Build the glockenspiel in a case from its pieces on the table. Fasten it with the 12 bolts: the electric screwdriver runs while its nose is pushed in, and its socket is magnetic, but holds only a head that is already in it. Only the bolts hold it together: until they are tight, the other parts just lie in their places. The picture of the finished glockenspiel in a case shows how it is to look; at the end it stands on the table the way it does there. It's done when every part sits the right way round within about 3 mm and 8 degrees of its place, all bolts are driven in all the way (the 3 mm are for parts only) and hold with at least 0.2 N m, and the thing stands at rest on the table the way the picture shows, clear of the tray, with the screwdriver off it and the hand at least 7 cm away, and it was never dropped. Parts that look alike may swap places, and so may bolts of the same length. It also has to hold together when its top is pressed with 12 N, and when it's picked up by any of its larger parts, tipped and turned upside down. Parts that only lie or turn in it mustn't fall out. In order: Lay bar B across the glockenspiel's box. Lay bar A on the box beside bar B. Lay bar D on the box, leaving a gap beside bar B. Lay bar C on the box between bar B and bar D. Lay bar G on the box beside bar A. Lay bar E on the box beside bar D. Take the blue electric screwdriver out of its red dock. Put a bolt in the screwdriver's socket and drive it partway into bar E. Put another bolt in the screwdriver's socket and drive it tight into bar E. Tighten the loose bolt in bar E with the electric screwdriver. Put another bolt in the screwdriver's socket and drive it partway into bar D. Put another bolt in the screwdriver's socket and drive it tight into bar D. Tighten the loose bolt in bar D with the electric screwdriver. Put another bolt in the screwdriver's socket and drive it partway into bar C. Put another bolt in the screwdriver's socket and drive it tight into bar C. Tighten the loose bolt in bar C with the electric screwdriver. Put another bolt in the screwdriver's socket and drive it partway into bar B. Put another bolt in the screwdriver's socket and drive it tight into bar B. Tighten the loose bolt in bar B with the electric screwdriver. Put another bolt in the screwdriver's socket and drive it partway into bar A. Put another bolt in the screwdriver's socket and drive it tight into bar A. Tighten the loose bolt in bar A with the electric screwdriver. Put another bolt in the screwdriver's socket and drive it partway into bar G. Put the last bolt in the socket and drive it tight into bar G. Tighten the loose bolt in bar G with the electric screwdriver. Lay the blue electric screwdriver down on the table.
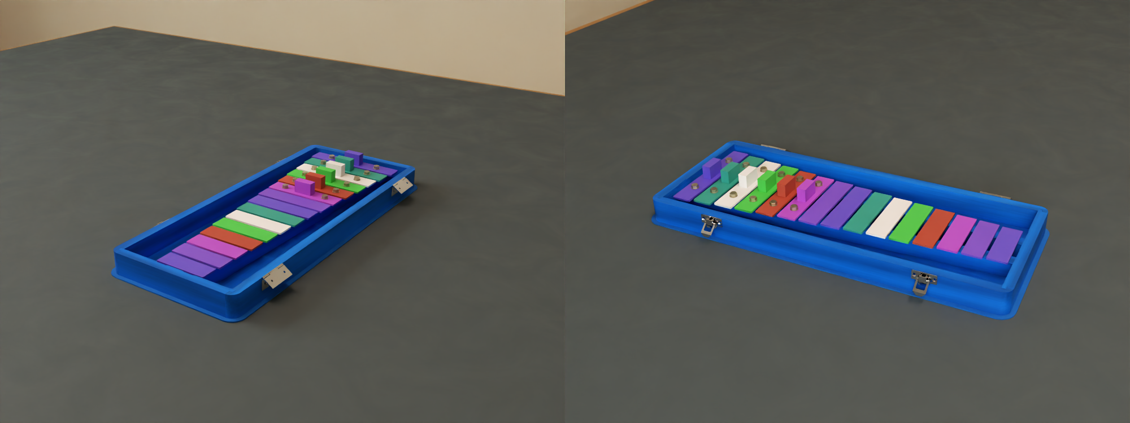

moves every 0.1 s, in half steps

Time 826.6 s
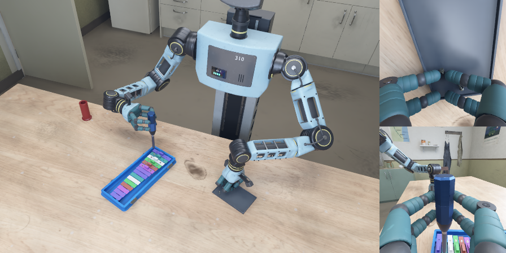C542 R465702476584505445445503417020t519483628i519519631m481520630r481483629e465708567 L548746440496599512421504439005t519510609i519489609m481489609r481511609e622695454

hold
Lt500501502i500499502
hold
hold
hold
Lt500502501
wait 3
Lt500496501i500504501m500505500r500495500
Li500505500
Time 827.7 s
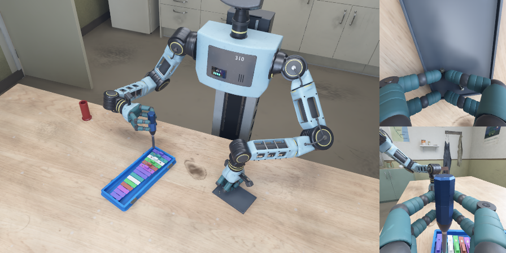C542 R465702476584505445445503417020t519483628i519519631m481520630r481483629e465708567 L548746440496599512421504439002t519509609i519491609m481491609r481509609e622695454

Lt500495500m500505500r500495500
Lt500499500i500501499m500501499r500499499
Lt500498498i500504497m500505496r500495496
Lt500496497i500507495m500508494r500492494
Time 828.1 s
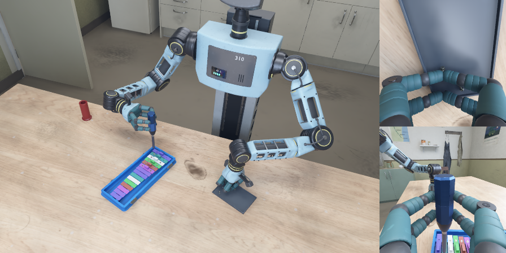C542 R465702476584505445445503417020t519483628i519519631m481520630r481483629e465708567 L548746440496599512421504439000t519506607i519495607m481494608r481506608e622695454

Li500507495r500492494
Li500505497r500493496
Li500506496r500493495
Lt500496498m500507495
Li500507495r500492494
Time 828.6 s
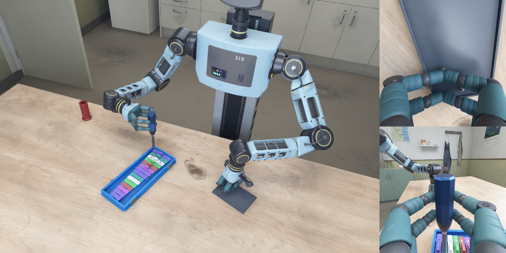C542 R465702476584505445445503417020t519483628i519519631m481520630r481483629e465708567 L548746440496599512421504439000t519505608i519495607m481494608r481505608e622695454

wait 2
Lt500496497
L501498502
L501496502
L500494500
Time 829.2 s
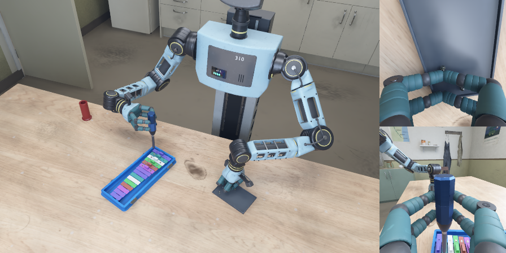C542 R465702475584505445445503417020t519483628i519519631m481520630r481483629e465708567 L548746440496599512421504439000t519505607i519496608m481494608r481505608e622695454

L500490500m500508494
L503488501
L503486501
L503484501
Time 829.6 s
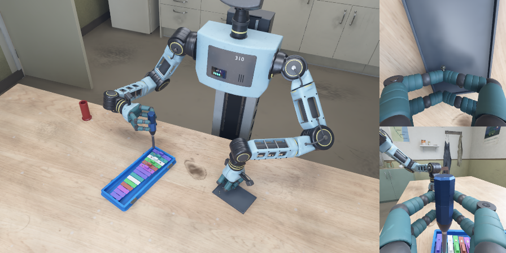C542 R465702476584505445445503417020t519483628i519519631m481520630r481483629e465708567 L548744440496599512421504439000t519505607i519496608m481494608r481505608e622694453

L501484502
L501486502
L501490502
hold
